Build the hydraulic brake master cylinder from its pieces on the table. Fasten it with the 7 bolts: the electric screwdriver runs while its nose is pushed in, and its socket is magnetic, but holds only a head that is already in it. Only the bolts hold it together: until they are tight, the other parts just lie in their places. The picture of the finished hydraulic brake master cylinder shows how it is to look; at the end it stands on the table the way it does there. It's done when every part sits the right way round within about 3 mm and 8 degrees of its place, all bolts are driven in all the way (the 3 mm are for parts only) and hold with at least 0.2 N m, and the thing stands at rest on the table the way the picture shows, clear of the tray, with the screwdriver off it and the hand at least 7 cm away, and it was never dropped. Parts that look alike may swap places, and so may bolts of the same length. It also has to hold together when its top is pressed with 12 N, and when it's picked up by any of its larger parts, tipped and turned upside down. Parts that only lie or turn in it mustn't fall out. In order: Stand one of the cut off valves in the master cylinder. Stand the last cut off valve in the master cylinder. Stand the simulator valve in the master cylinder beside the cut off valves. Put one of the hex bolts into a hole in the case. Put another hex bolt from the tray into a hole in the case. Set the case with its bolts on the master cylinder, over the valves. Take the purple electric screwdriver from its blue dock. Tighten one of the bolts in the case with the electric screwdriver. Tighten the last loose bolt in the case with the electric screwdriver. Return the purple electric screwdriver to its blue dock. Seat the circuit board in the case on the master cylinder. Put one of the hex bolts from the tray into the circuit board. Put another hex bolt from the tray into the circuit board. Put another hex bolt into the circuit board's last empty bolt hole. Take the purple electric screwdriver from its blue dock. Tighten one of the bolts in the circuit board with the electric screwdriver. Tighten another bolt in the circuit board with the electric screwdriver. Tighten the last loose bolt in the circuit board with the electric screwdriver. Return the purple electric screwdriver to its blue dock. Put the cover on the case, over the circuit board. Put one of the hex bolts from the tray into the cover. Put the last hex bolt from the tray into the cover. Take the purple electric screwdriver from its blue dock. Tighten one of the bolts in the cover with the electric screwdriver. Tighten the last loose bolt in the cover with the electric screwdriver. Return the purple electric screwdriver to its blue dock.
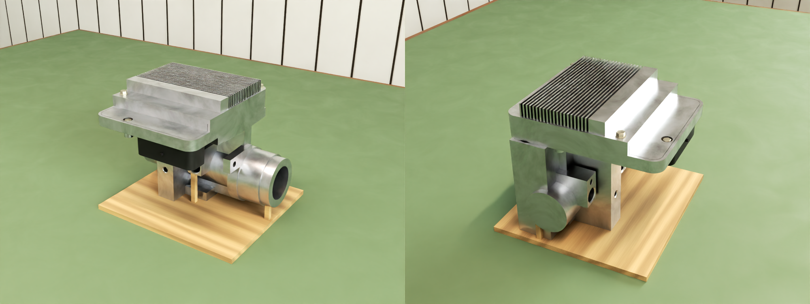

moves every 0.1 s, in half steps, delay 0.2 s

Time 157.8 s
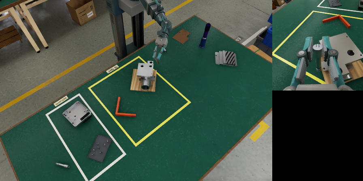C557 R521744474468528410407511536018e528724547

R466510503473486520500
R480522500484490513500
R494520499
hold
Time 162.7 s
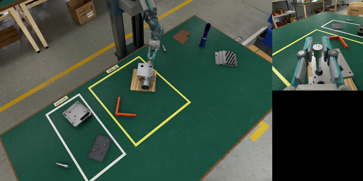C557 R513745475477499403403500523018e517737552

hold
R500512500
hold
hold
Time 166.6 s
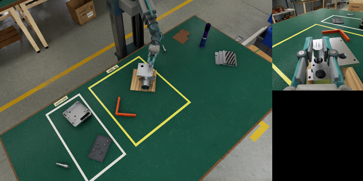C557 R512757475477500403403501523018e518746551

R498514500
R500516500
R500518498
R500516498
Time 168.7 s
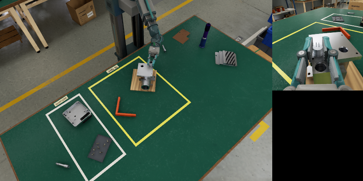C557 R512761476477500403403501523018e518750551

hold
R499500496
hold
R501500496
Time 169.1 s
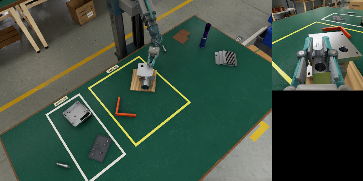C557 R512762476478500403403501522018e517750551

R504502497
hold
R502502500
hold
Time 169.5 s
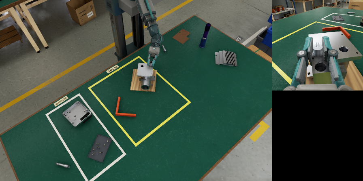C557 R512762476477501403403501523018e518750551

R498502500
hold
hold
hold
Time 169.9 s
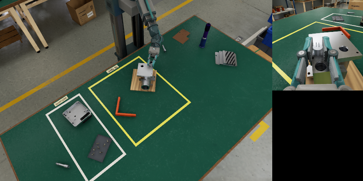C557 R512762476477500403403501523018e518750551

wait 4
R500500500
R500502500
R500504500
R500506498
R500506498
R498506500
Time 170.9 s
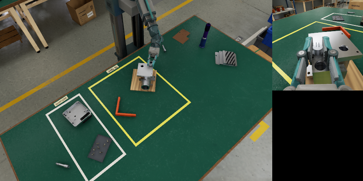C557 R512763476477500403403501523018e518751551

R498508500
R498508500
hold
hold
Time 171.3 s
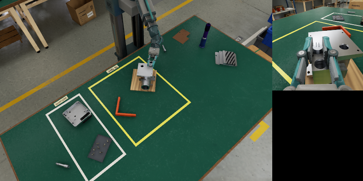C557 R512764476477500403403501523018e518751551

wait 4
R498500500500502500515
R498500500500502500510
hold
hold
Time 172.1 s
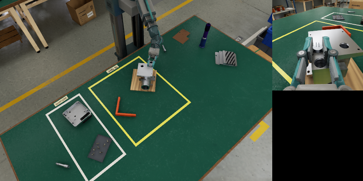C557 R512764476477500403403501523018e518752551

hold
hold
hold
hold
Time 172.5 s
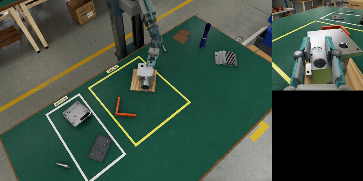C557 R512764476476500403403501524028e518752551

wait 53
R500496500
R500484500
R504470499502498500500
R509458504508498500500
R516458507516496501500
R525470511529494501500
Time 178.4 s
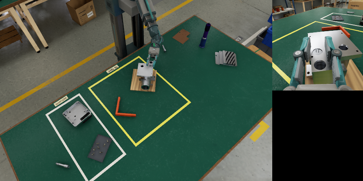C557 R512762476477500403403501523028e518750551

R533484514537490501500
R542496514541488502500
R547500513543486502500
R547502513543486502500
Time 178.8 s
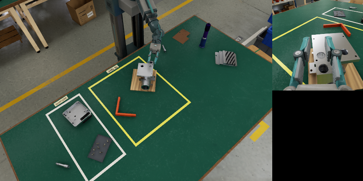C557 R515757477478510403402499522028e519740553

R546504515545486501503
R547510523545486501500
R547518532545486499507
R545528540545486499500
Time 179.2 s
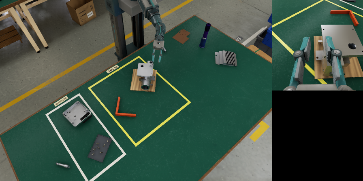C557 R522757478485533407401494514028e521730553

R540534547547488501500
R537536552547488501500
R536538558547486501500
R535538564547486499500
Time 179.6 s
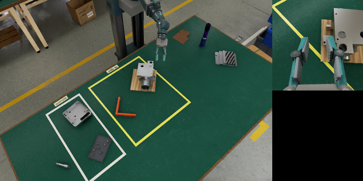C557 R529760484491557419400491504035e524723552

R532538569545486501500
R529538574545488501500
R527536574547488501500
R527534574547488501500
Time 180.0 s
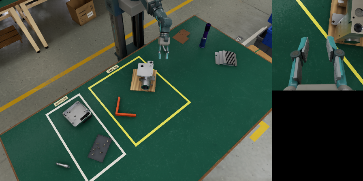C557 R535766494496576435401491495035e527719552

R528530572547488501500
R530530572545488501500
R530526570545488501500
R530524568547488501500
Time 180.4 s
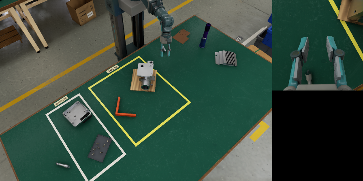C557 R539771504499589454401492487035e529718552

R524520562545488499500
R521516553539490501500
R514512542529494501500
hold
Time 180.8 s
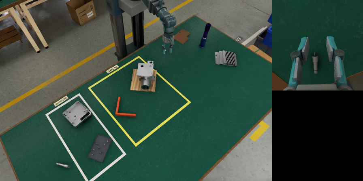C557 R544775515501597477402496479035e532718549

R505504513
hold
hold
hold
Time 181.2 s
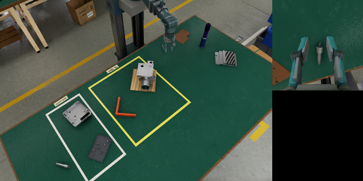C557 R546777521502600492403499475035e534718547

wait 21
R498502500500500500503
R494510509500502500503
R487522519500504500492
R482540534500508500500
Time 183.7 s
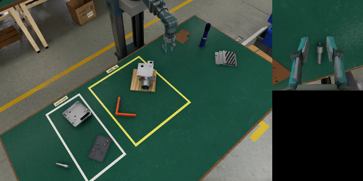C557 R546778522502600493403500475038e534718547

R477554541500510500500
R483556538500510498500
R489550527
R494540513
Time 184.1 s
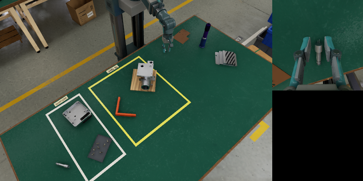C557 R544784527501600493402500479028e532722551

R497530507
R498518502
hold
hold
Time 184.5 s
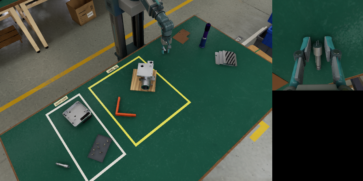C557 R543791529502600492402500481028e530728555

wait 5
R502498498
hold
R502498498
hold
